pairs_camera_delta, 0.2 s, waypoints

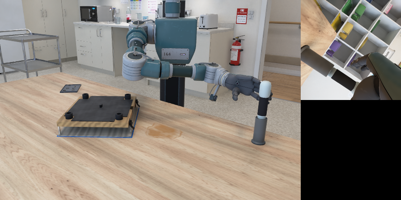R 360 -2 1008, 2 46 -89, 100 7 5, 96, tips 15 -12 123, 21 102 125, 4 106 125, -12 107 122, -28 105 102. Base. Camera 472, -1 -95 -32

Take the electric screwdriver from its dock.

position x=+16 y=+6 z=+2 rotation rx=-4.4 ry=-1.4 rz=+1.1 thumb thumb_x=+0 thumb_y=+1 thumb_z=+1 index index_x=+0 index_y=+3 index_z=-1 middle middle_x=+0 middle_y=-1 middle_z=+0 ring ring_x=+0 ring_y=+1 ring_z=+0 little little_x=+0 little_y=+0 little_z=+0 | base forward=+0 left=+0 turn_left=+0.0
